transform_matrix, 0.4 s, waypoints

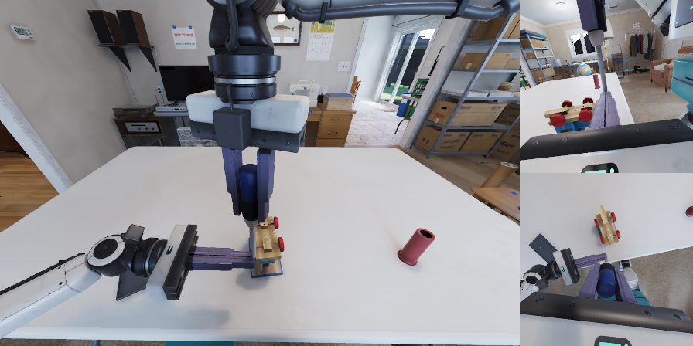R 360 14 299, 0 0 -100, -36 -93 0, 30. L 360 23 154, 3 -99 -11, -100 -3 0, 0. Base. Camera 159 0 495, 84 0 -54, 0 -100 0
right matrix: 0.935 -0.355 -0.004 0.360 -0.355 -0.935 -0.003 0.014 -0.003 0.004 -1.000 0.299; gripper: 0.030
left matrix: 0.007 -1.000 0.027 0.360 -0.107 -0.028 -0.994 0.023 0.994 0.004 -0.107 0.154; gripper: 0.000
base: 0.000 0.000 0.000

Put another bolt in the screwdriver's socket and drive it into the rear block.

right matrix: 0.935 -0.354 -0.007 0.360 -0.354 -0.935 -0.002 0.014 -0.006 0.004 -1.000 0.299; gripper: 0.000
left matrix: 0.008 -1.000 0.028 0.361 -0.105 -0.029 -0.994 0.023 0.994 0.005 -0.105 0.155; gripper: 0.015
